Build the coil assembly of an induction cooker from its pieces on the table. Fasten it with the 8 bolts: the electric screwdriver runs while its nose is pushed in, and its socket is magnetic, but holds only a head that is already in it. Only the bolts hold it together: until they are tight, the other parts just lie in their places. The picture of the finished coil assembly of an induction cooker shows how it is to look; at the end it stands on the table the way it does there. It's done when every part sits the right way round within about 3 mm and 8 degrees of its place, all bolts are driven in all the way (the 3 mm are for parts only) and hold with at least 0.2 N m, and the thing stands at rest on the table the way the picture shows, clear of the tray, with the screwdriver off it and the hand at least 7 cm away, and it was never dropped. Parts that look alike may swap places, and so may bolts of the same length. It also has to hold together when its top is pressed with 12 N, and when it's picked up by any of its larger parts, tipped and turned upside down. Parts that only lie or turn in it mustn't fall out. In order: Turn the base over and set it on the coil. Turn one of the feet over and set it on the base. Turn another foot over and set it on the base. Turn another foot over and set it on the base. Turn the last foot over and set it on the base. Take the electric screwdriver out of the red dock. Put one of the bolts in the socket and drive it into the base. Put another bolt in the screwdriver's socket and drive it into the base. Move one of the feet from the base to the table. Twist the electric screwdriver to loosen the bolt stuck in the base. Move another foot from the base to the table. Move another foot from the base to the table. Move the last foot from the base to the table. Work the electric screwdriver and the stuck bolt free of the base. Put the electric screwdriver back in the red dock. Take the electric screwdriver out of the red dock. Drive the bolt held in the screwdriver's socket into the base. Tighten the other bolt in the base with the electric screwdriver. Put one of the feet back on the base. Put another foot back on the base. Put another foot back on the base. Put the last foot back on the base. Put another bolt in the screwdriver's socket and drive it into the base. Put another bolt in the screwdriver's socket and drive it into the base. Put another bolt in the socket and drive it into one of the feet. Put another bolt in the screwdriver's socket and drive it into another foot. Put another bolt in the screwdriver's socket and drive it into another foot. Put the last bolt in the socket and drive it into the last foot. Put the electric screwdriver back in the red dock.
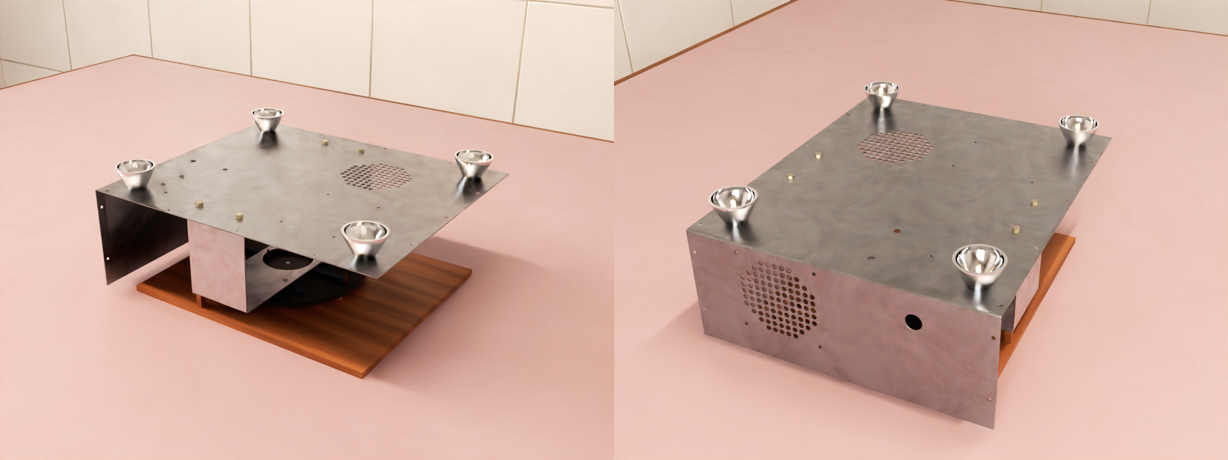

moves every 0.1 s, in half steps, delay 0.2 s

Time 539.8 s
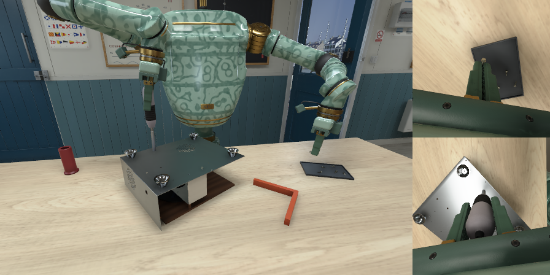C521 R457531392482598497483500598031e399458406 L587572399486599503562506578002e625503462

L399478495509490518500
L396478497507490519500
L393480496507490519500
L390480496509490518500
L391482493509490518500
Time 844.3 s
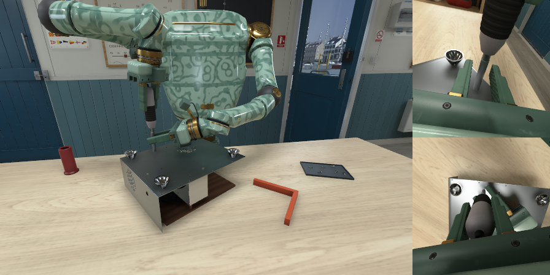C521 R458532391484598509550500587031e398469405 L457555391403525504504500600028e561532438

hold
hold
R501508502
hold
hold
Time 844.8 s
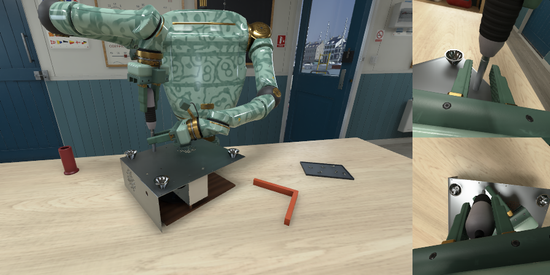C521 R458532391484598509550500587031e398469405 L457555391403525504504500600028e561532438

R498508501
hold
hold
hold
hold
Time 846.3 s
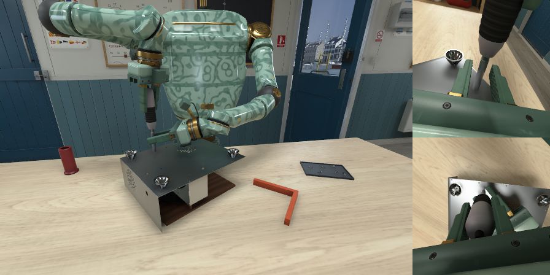C521 R458532391484598509550500587031e398469405 L457555391403525504504500600028e561532438

R500510500501488502500
R500510500501474502500
R498508501500468500500
R498508501500466500500
R499510498501466502500
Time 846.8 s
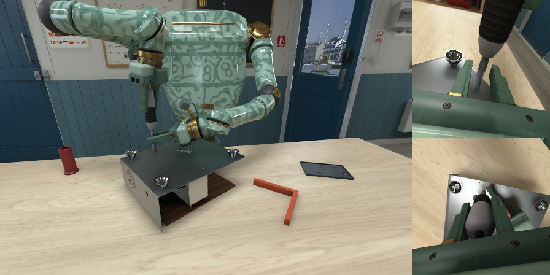C521 R458532391482598506533500594031e398468405 L457555391403525504504500600028e561532438

R499510498501466502500
R500510500500466500500
R499508498500466500500
R499510498501466502500
R500510500501466502500
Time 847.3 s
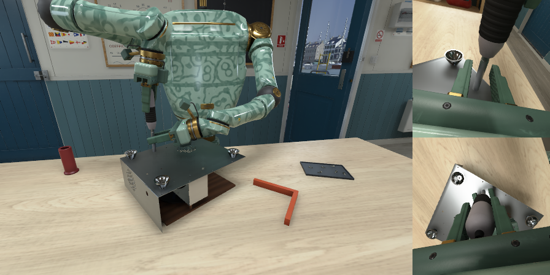C521 R458532391481598501505500600031e399465405 L457555391403525504504500600028e561532438

R500508500500466500500
R500510500500466500500
R500510500501476502500
hold
hold
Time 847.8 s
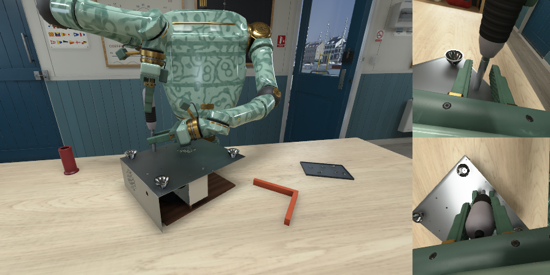C521 R458532390482598496476500597031e399463406 L457555391403525504504500600028e561532438

hold
Re502498499
hold
hold
hold
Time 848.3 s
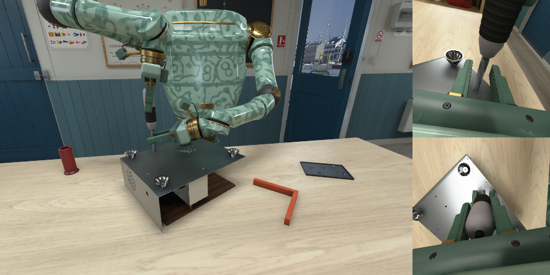C521 R458532390482598495476500597031e399462406 L457555391403525504505500600028e561531439

hold
hold
hold
hold
hold
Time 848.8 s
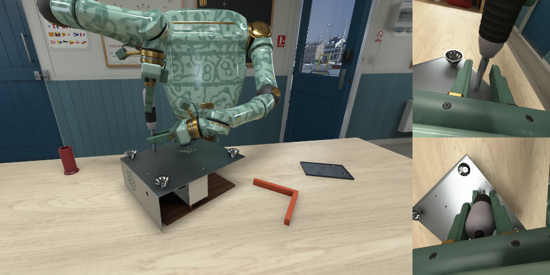C521 R458532390482598495476500597031e399462406 L457555391403525504504500600028e561531439

hold
hold
hold
hold
hold
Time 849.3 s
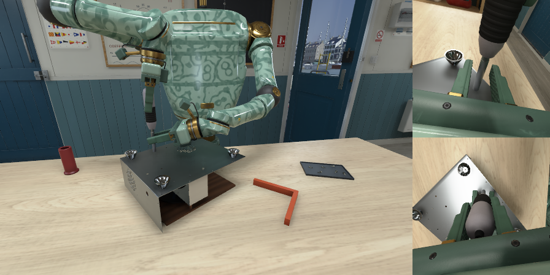C521 R458532390482598496476500597031e399462406 L457555391403525504504500600028e561531439

hold
hold
hold
hold
hold
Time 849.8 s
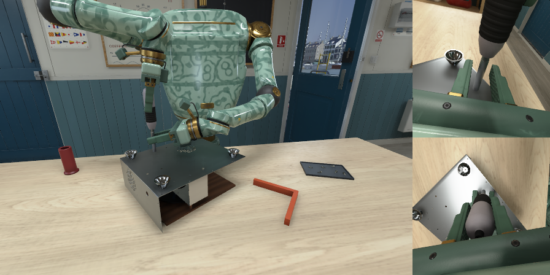C521 R458532390482598495476500597031e399462406 L457555391403525504504500600028e561531439

hold
hold
hold
hold
hold
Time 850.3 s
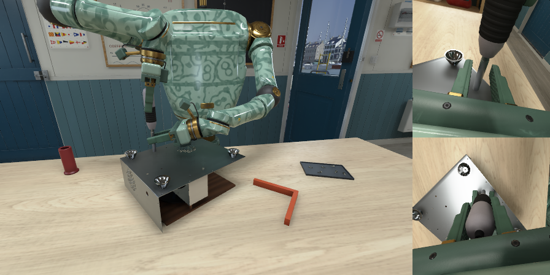C521 R458532390482598495476500597031e399462406 L457555391403525504504500600028e561531439

hold
hold
R498508501
R498504501
R498502501
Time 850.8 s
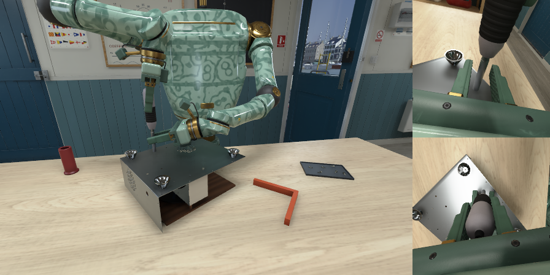C521 R458532390482598495476500597031e399462406 L457555391403525504504500600028e561531439

R500502500
R500500500
hold
R498500501
hold
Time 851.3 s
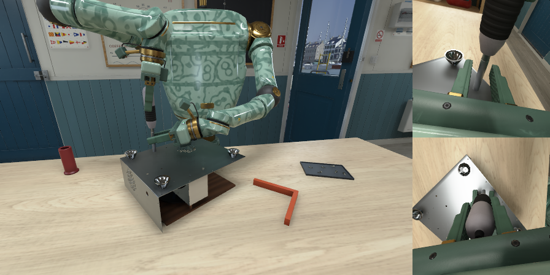C521 R458531390482598496476500597031e399462406 L457555391403525504504500600028e561531439

hold
hold
hold
hold
hold
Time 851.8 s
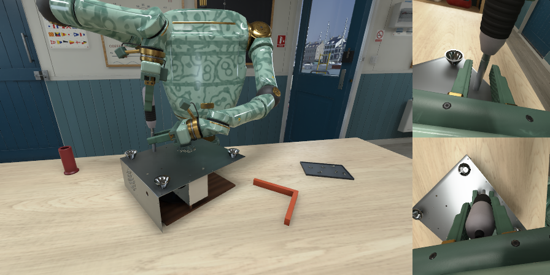C521 R458531390482598496476500597031e398462406 L457555390403525504504500600028e561531439

hold
hold
hold
hold
hold
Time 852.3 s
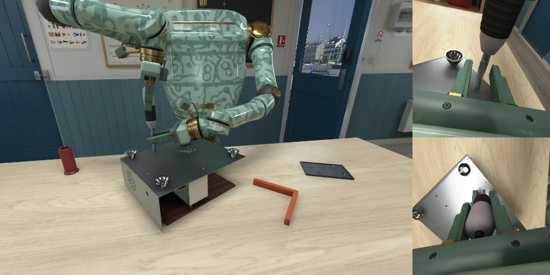C521 R458531390482598495476500597031e398462406 L457555391403525504504500600028e561531439

hold
hold
hold
hold
hold
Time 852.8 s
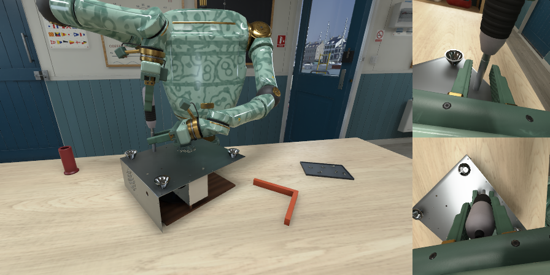C521 R458531390482598496476500597031e398462406 L457555391403525504504500600028e561531439

hold
hold
hold
hold
hold
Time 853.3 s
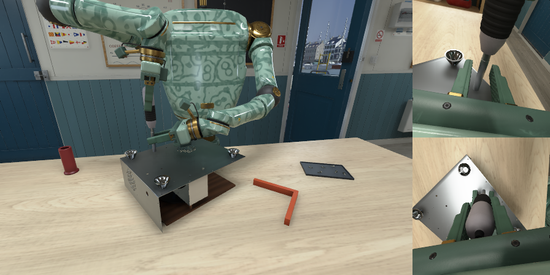C521 R458531390482598496476500597031e398462406 L457555391403525504504500600028e561531439

hold
hold
hold
hold
hold
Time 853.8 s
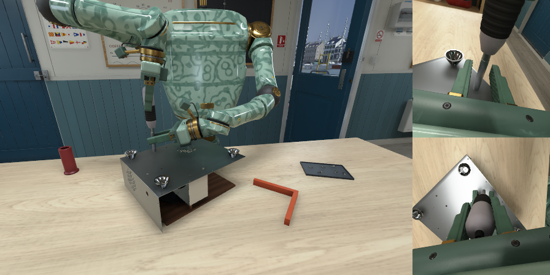C521 R458531390482598496476500597031e398462406 L457555391403525504504500600028e561531439

hold
hold
hold
hold
hold
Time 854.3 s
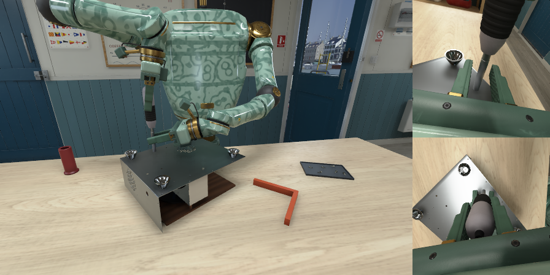C521 R458531390482598495476500597031e398462406 L457555391403525504504500600028e561531439

hold
hold
hold
hold
hold
